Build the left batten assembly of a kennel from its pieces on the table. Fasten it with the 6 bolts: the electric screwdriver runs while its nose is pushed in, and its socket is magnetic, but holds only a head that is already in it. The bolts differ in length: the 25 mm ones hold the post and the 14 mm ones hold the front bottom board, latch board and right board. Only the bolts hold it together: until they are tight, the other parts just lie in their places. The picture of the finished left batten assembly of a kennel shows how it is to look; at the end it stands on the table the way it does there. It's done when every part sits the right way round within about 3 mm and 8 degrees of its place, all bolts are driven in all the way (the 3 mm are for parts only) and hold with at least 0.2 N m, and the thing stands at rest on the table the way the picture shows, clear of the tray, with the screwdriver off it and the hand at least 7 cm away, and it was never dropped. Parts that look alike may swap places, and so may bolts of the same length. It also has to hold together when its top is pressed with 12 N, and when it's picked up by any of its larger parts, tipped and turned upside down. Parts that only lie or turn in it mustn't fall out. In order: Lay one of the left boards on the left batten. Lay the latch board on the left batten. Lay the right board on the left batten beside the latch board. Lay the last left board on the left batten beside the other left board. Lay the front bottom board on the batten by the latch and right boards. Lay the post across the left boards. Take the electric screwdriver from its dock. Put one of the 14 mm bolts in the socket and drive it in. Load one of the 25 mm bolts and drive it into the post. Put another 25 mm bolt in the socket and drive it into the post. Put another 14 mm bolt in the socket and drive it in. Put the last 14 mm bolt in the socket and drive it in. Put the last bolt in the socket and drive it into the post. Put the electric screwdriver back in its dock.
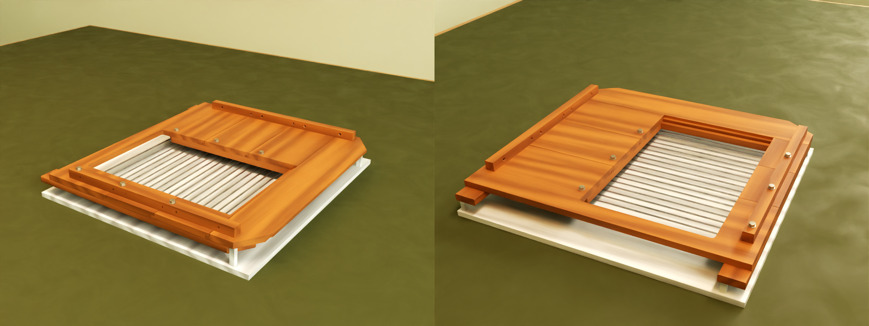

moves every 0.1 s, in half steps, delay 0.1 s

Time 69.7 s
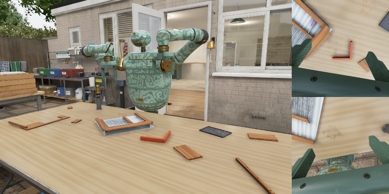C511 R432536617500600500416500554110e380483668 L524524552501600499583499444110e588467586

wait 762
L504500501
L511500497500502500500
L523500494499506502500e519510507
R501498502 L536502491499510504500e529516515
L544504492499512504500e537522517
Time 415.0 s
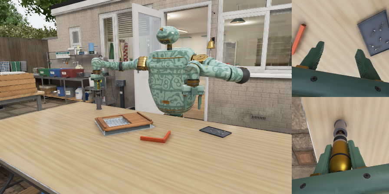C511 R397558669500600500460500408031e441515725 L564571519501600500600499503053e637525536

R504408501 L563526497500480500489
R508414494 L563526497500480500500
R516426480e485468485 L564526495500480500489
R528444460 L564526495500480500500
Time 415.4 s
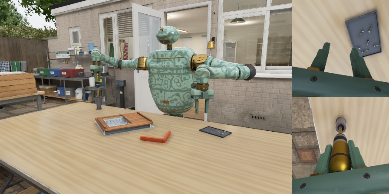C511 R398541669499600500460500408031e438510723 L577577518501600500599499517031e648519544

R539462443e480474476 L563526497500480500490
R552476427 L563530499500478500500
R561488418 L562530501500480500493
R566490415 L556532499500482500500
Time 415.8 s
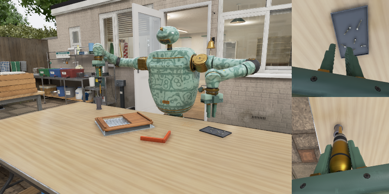C511 R408534656499600500460500408031e432506716 L590583518501600500595499532014e655511551

R566490415 L548536499500484500500
R566492413 L534542499500488500500
R567492411 L521544500500494500500
R565492412 L510538501500498500500
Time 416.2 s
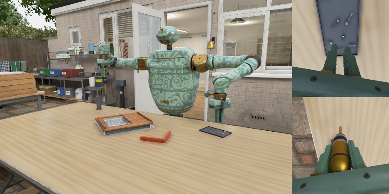C511 R422532638499600500460500408031e424507702 L599591518501600500591499541014e657508553

R565492412 L504528501500498500503
R565492412e470494402 L502516501
R562492414498500499500e478482402 L502506501500500500497
R562490414
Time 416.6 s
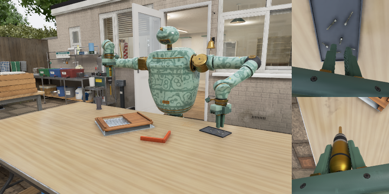C511 R435531620500600500460500408031e417505681 L600596518501600501591499542017e656510553

R563492412
R565490410e502482392
R568492413
R568490415
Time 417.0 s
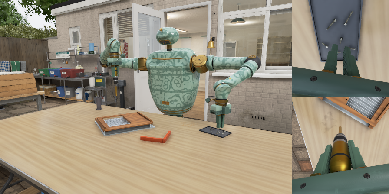C511 R449530602500600500460500408031e418502658 L600596518501600501591499542012e656510553

R566496415
R564496414
R567496417
R570492416
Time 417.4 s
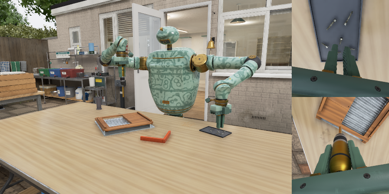C511 R463529584500600500460500408031e424501636 L600597518501600501591499542012e656510553

R568492413e552474413
R561492418
R554492428
R541492445
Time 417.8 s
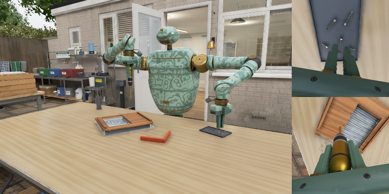C511 R477528567500600500460500408031e436496619 L600597518501600501591499542012e656510553

R527496464
R514496479
hold
hold
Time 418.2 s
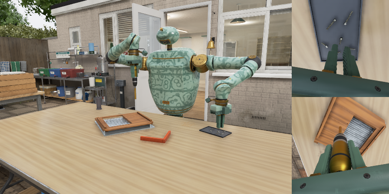C511 R482528560500600500460500408031e440495615 L600596518501600501591499542012e656510553

hold
hold
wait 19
L499506502
L498518501
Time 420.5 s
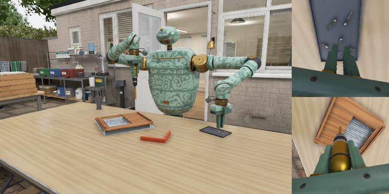C511 R482528560500600500460500408031e440495615 L600597518501600501591499542012e656510553

L498530501500502500500
L500532500
L500526500
L500514500
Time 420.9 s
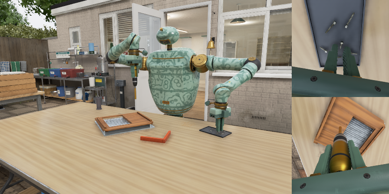C511 R482528560500600500460500408031e440495615 L600603518501600501591499541012e655514551

L499506502
hold
hold
L502502501500500500488
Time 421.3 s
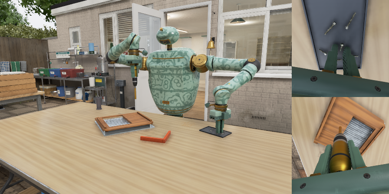C511 R482528560500600499460500408031e440495615 L600604518501600501591499541012e655514551

hold
hold
L499502502
hold
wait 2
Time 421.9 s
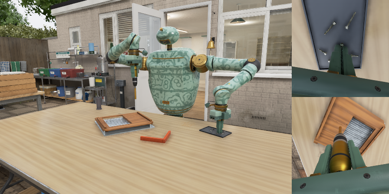C511 R482528560500600499460500408031e440495615 L600604517501600500591499541001e655514551

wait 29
R504498501 L499496502
R512498501 L501486502
R524498503 L499472502
R538498505 L497456503
R550500506 L490448507503498505500
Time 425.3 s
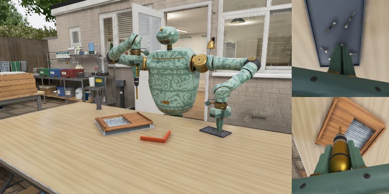C511 R487528561500600499460499408031e442496613 L599598518501600500591499541001e656511552

R563502505 L474450518509496511500
R567504507 L454458529515492519500
R569502505 L435470540521488527500
R567502505 L420478548526484532500
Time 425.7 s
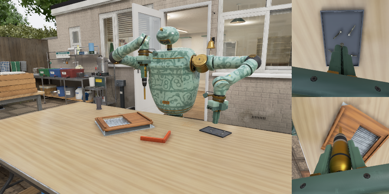C511 R500529562500600500460499408031e448497607 L591590523488599510588506547001e657509553

R567502505 L410484553530484534500
R565504506 L405486554532484534500
R563504505 L402486553533484537500
R555510505 L402486553535484537500
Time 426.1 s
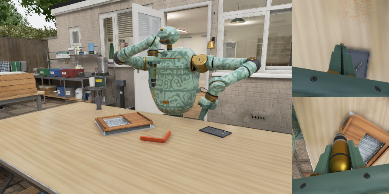C511 R514530563500600500460500408031e457498601 L571587534463589528579515559001e654514550

R545516504 L404484554536484535500
R530520502 L405484554536484533500
R516520501 L409482555539486532500
R506516502 L409480557539488532500e471548484
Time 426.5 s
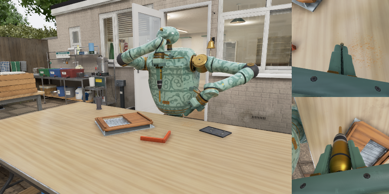C511 R521534563500600499460500408031e461501599 L552583545440568543569515571001e650523547

R501508502e498498501 L408480559539490532500
L408480559539490530500
L409482557541490530500
L417484549538492527500
